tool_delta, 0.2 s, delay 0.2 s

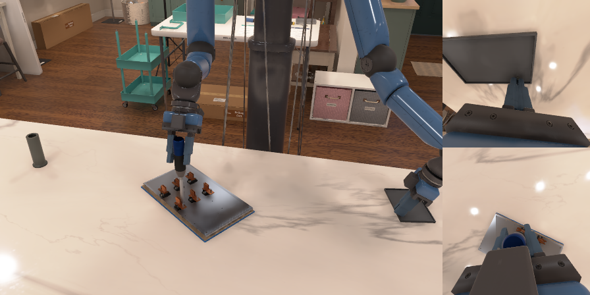R -113 568 875, -11 85 -51, -97 2 24, 35. L 506 728 861, -36 93 10, -29 -1 -96, 3. Camera 747, 0 52 85, 100 0 0

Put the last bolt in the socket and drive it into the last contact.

R497499503500500500465 L489500482500500497503
